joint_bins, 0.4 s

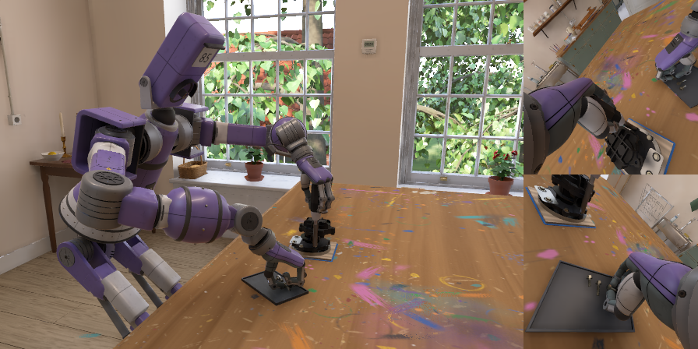R joints 108 59 -93 103 67 -39 17, 553 -191 760, 1 1 -100, 82 57 1, 0, tips 18 36 106, 18 58 108, 7 44 74, -10 40 66. L joints 114 32 -75 104 58 -74 40, 574 22 908, 5 4 -100, -86 50 -2, 21, tips 15 -30 123, 23 -67 124, 5 -64 124, -10 -43 56. Torso joints 319. Base. Camera 816 -1068 1256, -34 91 -22, 94 34 -1

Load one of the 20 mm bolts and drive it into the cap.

128 128 128 127 128 128 128 2 128 128 128 128 128 128 128 128 128 128 128 128 125 128 127 127 124 131 128 15 128 128 127 128 129 128 128 128 128 128 128 128 128 128 128 128
